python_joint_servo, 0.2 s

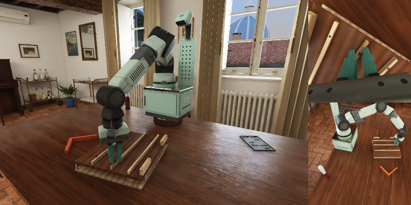R joints -32 69 -33 73 42 50 112, 574 117 68, 0 1 -100, 83 -55 0, 17. Camera 928 534 406, -80 -55 -24, -57 82 -1
arm.servo_j([-0.563, 1.211, -0.577, 1.274, 0.740, 0.869, 1.962])
arm.gripper.move(0.017)

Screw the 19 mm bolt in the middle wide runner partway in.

arm.servo_j([-0.519, 1.187, -0.492, 1.272, 0.636, 0.840, 1.595])
